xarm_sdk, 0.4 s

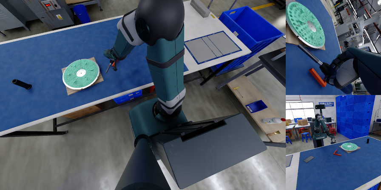R 554 201 150, 37 -15 -92, 70 69 17, 24, tips 16 29 123, 21 68 125, 4 68 125. Base. Camera -7 155 721, 34 -12 -93, -33 -95 0
arm.set_servo_cartesian([554.1, 201.3, 149.9, 169.6, 21.1, 130.7])
arm.set_gripper_position(213)
arm.move_thumb(16.0, 28.7, 123.4)
arm.move_index(21.0, 67.5, 125.1)
arm.move_middle(4.3, 68.0, 124.8)
base.move(0.0, 0.0, 0.0)

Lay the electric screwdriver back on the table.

arm.set_servo_cartesian([550.4, 130.1, 130.7, 175.5, 9.0, 114.2])
arm.set_gripper_position(81)
arm.move_thumb(17.1, 53.7, 114.4)
arm.move_index(21.0, 50.7, 119.1)
arm.move_middle(3.9, 60.0, 122.6)
